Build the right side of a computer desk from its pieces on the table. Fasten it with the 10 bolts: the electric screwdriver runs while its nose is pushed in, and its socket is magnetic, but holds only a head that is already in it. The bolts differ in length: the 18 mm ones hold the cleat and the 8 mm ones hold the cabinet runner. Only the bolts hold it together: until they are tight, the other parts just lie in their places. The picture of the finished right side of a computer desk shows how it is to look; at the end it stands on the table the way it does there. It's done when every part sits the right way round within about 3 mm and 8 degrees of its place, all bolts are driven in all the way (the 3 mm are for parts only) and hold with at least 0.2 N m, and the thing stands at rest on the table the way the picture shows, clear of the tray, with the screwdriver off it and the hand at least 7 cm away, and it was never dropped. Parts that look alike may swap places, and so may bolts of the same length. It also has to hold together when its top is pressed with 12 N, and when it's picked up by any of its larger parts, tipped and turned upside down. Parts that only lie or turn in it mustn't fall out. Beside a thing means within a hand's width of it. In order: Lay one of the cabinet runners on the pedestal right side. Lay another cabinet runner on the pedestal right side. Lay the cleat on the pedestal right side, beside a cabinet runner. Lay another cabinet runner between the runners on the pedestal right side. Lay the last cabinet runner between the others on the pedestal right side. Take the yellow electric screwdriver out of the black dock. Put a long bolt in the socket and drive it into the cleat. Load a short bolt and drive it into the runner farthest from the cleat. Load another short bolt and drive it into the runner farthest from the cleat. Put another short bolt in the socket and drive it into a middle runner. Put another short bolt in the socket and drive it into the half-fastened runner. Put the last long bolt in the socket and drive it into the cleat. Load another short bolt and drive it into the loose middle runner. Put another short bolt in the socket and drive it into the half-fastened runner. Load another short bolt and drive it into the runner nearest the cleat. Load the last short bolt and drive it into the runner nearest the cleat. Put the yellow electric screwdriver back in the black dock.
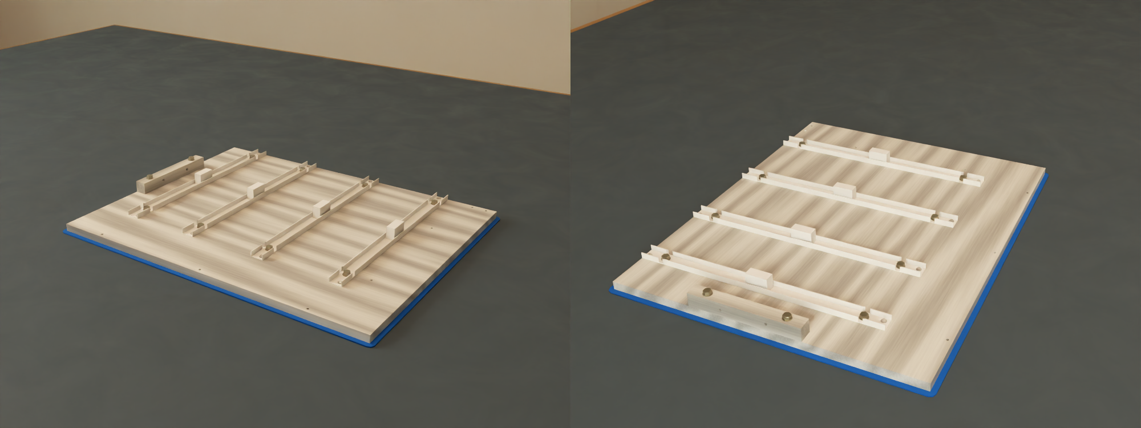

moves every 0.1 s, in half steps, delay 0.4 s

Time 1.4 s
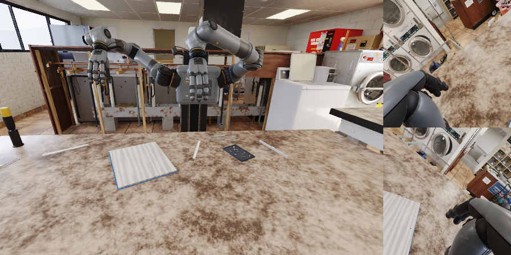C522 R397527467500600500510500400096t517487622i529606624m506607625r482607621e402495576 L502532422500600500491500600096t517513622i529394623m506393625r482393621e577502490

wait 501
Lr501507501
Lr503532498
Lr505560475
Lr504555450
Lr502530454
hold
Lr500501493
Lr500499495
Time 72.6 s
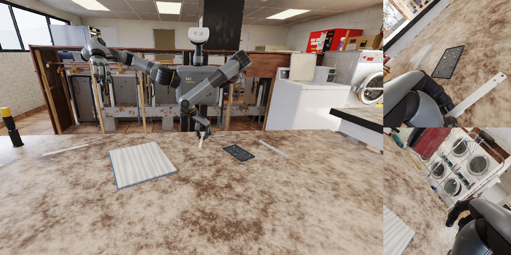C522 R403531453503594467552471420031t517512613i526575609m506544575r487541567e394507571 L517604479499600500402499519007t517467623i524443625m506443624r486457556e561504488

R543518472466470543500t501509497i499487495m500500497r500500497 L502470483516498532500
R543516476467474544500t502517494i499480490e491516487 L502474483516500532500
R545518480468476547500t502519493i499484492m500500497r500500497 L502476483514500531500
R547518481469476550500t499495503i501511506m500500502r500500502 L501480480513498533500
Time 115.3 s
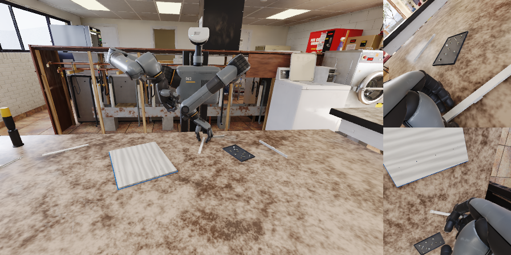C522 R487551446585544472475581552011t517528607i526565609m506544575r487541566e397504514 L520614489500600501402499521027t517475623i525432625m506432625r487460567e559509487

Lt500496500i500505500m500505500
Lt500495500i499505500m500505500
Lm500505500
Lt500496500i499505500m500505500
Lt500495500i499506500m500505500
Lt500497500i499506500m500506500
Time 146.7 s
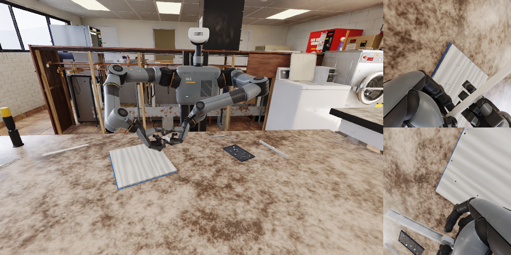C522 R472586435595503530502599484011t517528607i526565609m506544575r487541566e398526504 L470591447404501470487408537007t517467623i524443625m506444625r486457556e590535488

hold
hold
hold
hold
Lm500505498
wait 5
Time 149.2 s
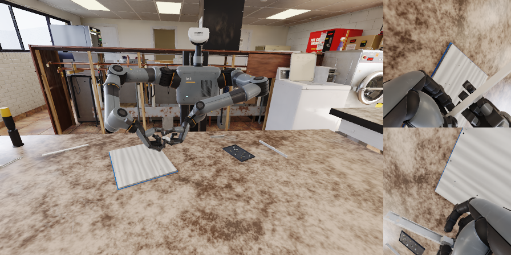C522 R472586435596503529502599485011t517528607i526565609m506544575r487541566e398526504 L470591447404501470487408537007t517467624i524443625m506443625r486457556e590535488

Lm500506497
hold
hold
hold
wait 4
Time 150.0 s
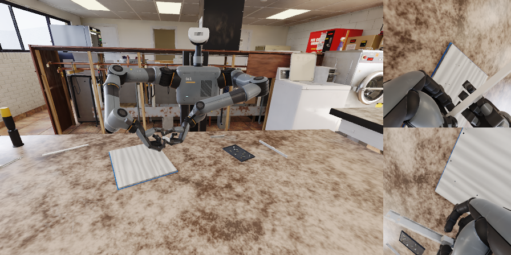C522 R472586435596503529502599485011t517528607i526565609m506544575r487541566e398526504 L470591447404501470487408537007t517467624i524443625m506444625r486457556e590535488

hold
hold
hold
hold
Lt501486496
Lm500505498
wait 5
Lm500506497
hold
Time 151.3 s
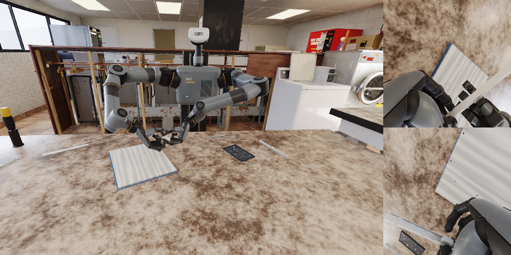C522 R472586435596503529502599485011t517528607i526565609m506544575r487541566e398526504 L470591447404501470487408537007t517467624i524443625m506443625r486457556e590535488

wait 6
Rt500504500i500496500
Rt500505500i500495500
Ri500495500
Ri500495500
Ri500495500
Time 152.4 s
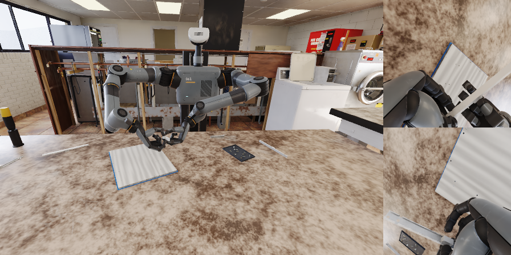C522 R472586435596503529502599485010t517528607i526565609m506544575r487541566e398526504 L470591447404501470487408537007t517467624i524443625m506443625r486457556e590535488

Rt500502500i500495500
Rt500503500i500495500
Rt500499500i500497500 Lt502486495
Rt500502499i500498498
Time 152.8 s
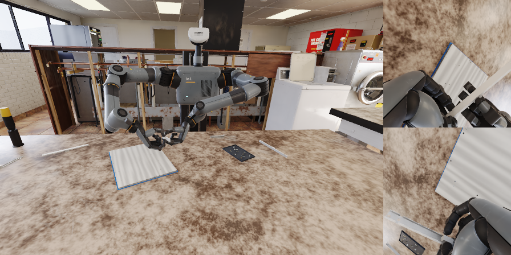C522 R472586435596503529502599485002t517532608i525558609m506544575r487541566e398526504 L470591447404501470487408537007t517467624i524443625m506443625r486457556e590535488

Rt501505497i500496496m500500497r500500497
Lt502486496
Rt501507497i500494497m500500497r500500497
Rm500500497r500500497
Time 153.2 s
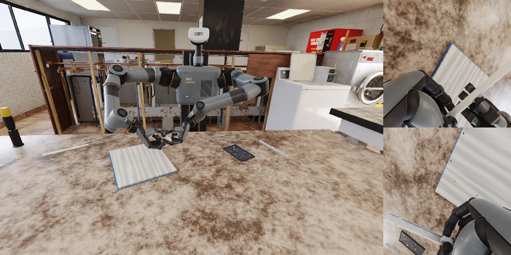C522 R472586435596503529502599485001t517532608i525554610m506544575r487541566e398526504 L470591447404501470487408537007t517466624i524443625m506443625r486457556e590535488

Rt501506498m500500497r500500497
Rm500500497r500500497
Rm500500497r500500497
Rm500500497
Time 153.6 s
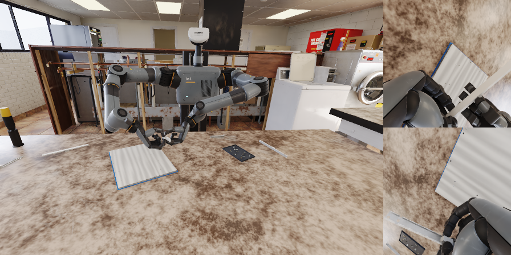C522 R472586435596503529502599485000t517533607i525555609m506544572r487541563e398526504 L470591447404501470487408537007t517467624i524443625m506443625r486457556e590535488

Rm500500497r500501498 Lt502487496m500505498
Rm500500497r500501498 Lt501494498i500503499m500502499
Lt500501500i500499500m500499500
Rm500501498r500501499 Lt500501500i500499500
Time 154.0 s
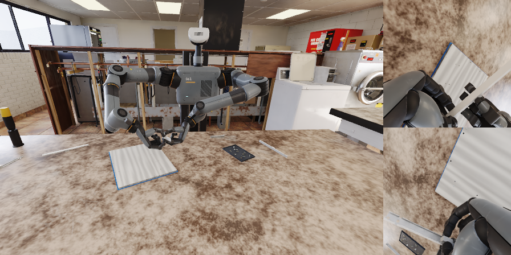C522 R472586435596503529502599485000t517533608i525555609m506544567r487541559e398526504 L470591447404501470487408537007t517467624i524443625m506443625r486457556e590535488

Lt500501500i500498500m500498500
Lt500502500i500498500m500498500
Lt500502500i500497500m500497500
Lt500502500i500498500m500498500
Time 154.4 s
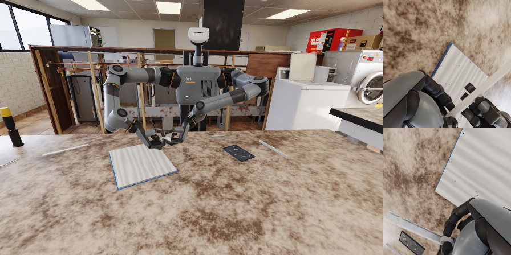C522 R472586435596503529502599485001t517533608i525555609m506545563r487542557e398526504 L470591447404501470487408537011t517469624i525441625m506442625r486457556e590535488

Lt500499500i500498500m500498500r500501504
Lt500504500i501494500m500494500r500501505
Li501493500m500493500r500500506
Lr500501505
Li500498500r500501505
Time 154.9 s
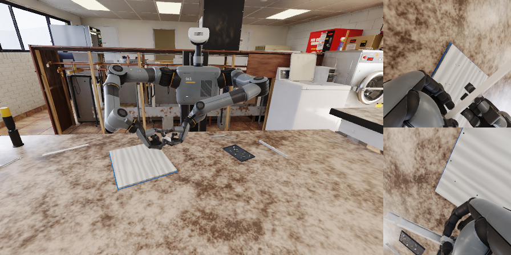C522 R472586435596503529502599485001t517533608i525555609m506545563r486542557e398526504 L470591447404501470487408537015t517470624i525438625m506439625r487458557e590535488

hold
hold
L504500502
L510498503
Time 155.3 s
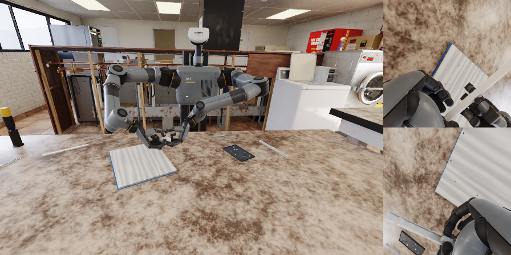C522 R472586435596503529502599485001t517533608i525555609m506545563r486542557e398526504 L470591447404501470487408537026t517474624i525432625m506432625r487459565e590535488

L520498505e517490506
L529498510
L532498511
R501502503 L531500510
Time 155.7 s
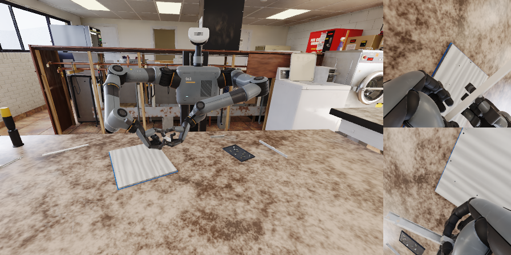C522 R472586435596503529502599485001t517533608i525555609m506545563r486542557e398526504 L471591448404501471487408537026t517474624i525432625m506432625r487459566e590534488

L519498507
L507500503
hold
hold
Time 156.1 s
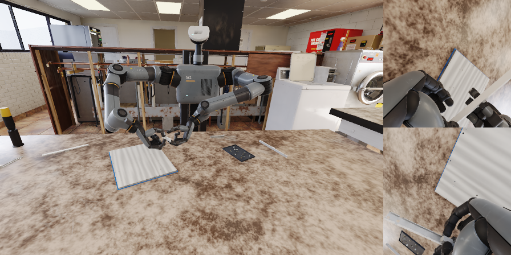C522 R472587435596503529502599485001t517533608i525555609m506545563r486542557e398525504 L477591450405501470487408537026t517474624i525432625m506432625r487459566e596533491

hold
hold
hold
hold
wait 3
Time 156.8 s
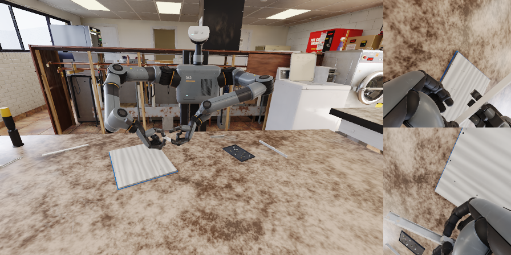C522 R472587435596503529502599485001t517533608i525555609m506545563r486542557e398525504 L478591450404501470487408537026t517474624i525432625m506432625r487459566e597533491

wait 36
R498500499 L502500501
R486498497 L516498503
R472498493499502502500 L533496509
R456498481497510510500 L548492525503504495500
R442500472496520518500 L560486540505506485500
R433502468495530529500 L569476549505508476500e529392527
R432504467496538536500 L573470556506512470500
R434504470497542538500 L579468552508514466500
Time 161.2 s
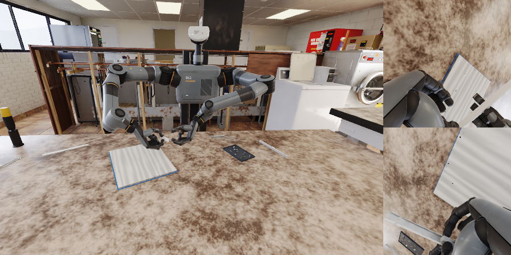C522 R468587434596504527500599484001t517533608i525555609m506545563r486542557e397524505 L483590452404502471487408537026t517474624i525432625m506432625r487459566e603530494

R437506474500544540500 L585470544509512464500
R443504479505544540500 L583466536507512463500
R447504485508544539500 L582466533508514461500
R451506496512544539500 L585466526506516461500
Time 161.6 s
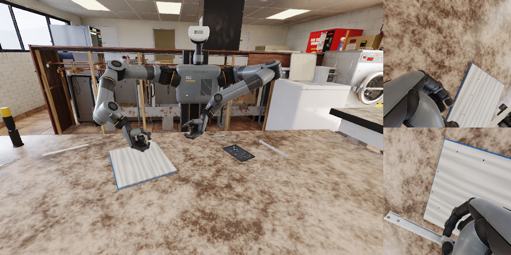C522 R453588426596527503474595485001t517533608i525555609m506545563r486542557e394518511 L499586463405522478472410534026t517474624i525432625m506432625r487459566e608505503

R456506503517544539500 L589464519506516461500
R462504510519546538500e517472484 L588468512506514461500
R467506517522546537500 L589472505503514462500
R470508525525544535500 L590474502501514461500
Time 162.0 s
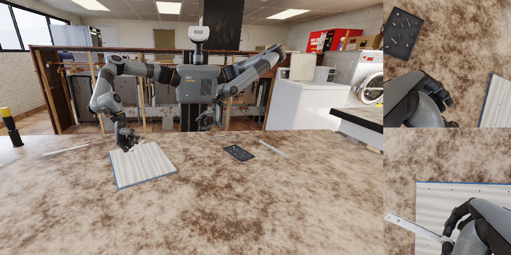C522 R440590420580554474445583502001t517533608i525555609m506545563r486542557e394512514 L518579471413549488450420533026t517474624i525432625m506432625r487459566e617494518

R474508534529544532500 L592472498501514461500
R479510543531544528500 L590470493500512462500
R484510550533544527500 L589468486498512463500e508494533
R489510559537544525500 L588470478498512463500
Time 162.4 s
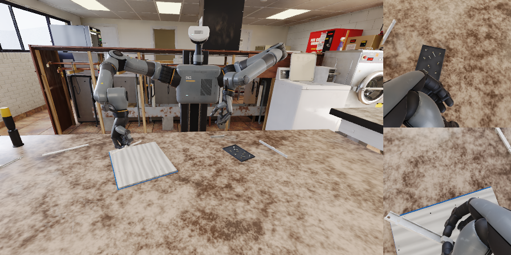C522 R431593423550577461430563534001t517533608i525555609m506545563r486542557e398507510 L538573474430571497433436537026t517474624i525432625m506432625r487459566e624493531

R494510568539544521500 L587474471498512463500
R500514573539542517500e520502477 L586476464497510465500
R504518575536540513500 L584476459496510467500e497496505
R505526567531534509500 L584474456496510467500
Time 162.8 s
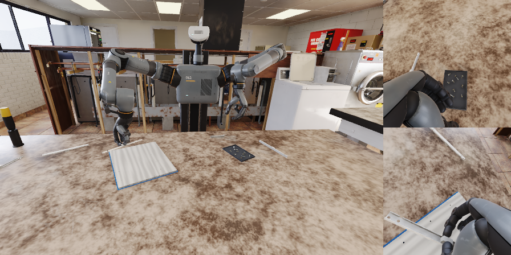C522 R425595432520593468437537568001t517533608i525555609m506545563r486542557e403506503 L558567472452588502422456544026t517474624i525432625m506432625r487459566e627492539

R506536556527526504500 L582474455495510469500
R500546536517516502500e496536489 L576478457494510471500
R497550516 L572482462495508473500
R497544505503502499500 L558488472496506480500
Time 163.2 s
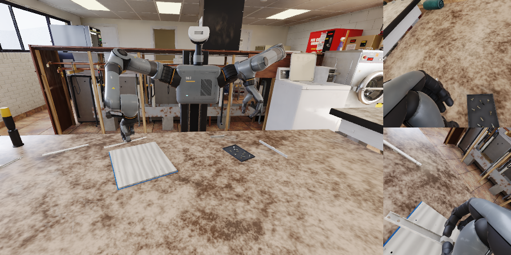C522 R423599448502599490460510591001t517533608i525555609m506545563r486542557e406507499 L578562465475597504417477551026t517474624i525432625m506432625r487459566e627492541

R500534500i499494496 L542492483495504487500
R501520498 L522496491497502492500
R502508501 L506498496
hold
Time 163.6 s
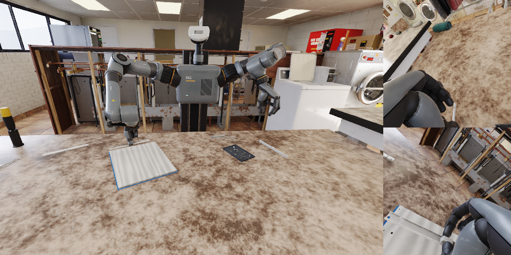C522 R423609455500600500469500595001t517533608i525555609m506545563r486542557e406513497 L595558456495600502418495557026t517474624i525432625m506432625r487459566e628492542

hold
hold
hold
hold
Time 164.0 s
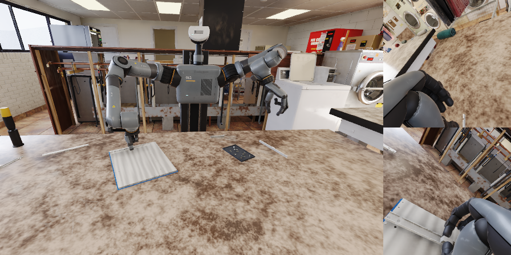C522 R423613455500600500469500595001t517533608i525555609m506545563r486542557e406515496 L599558454500600500419500558026t517474624i525432625m506432625r487459566e628493542

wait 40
Rt502506498
hold
hold
hold
hold
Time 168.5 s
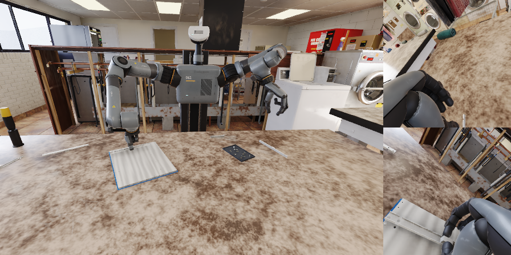C522 R423613455500600500469500595001t517533608i525555609m506545563r486542557e406515496 L599557454500600500419500558026t517474624i525432625m506432625r487459566e628493542

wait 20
R501502498499500502500
R502508496499498506500
R504512497499498506500
R504512497498498504500
R503510499499498502500
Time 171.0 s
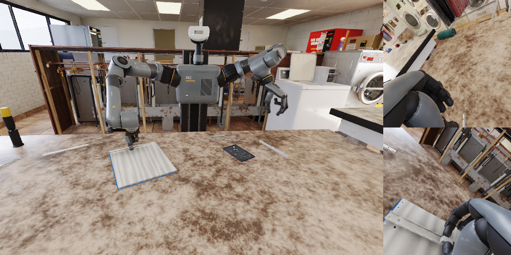C522 R423613455500600500469500595001t517533608i525555609m506545563r486542557e406515496 L599557454500600500419500558026t517474624i525432625m506432625r487459566e628493542

R502508501
R500506500
hold
hold
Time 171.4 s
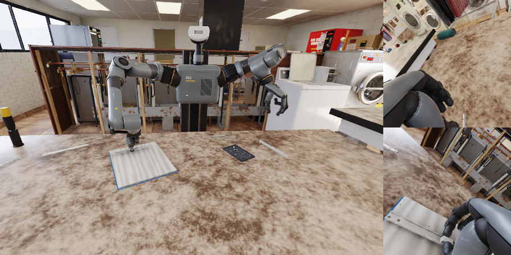C522 R424615454496600500468499595001t517533608i525555609m506545563r486542557e408516494 L599558454500600500419500558026t517474624i525432625m506432625r487459566e628493542

hold
hold
hold
hold
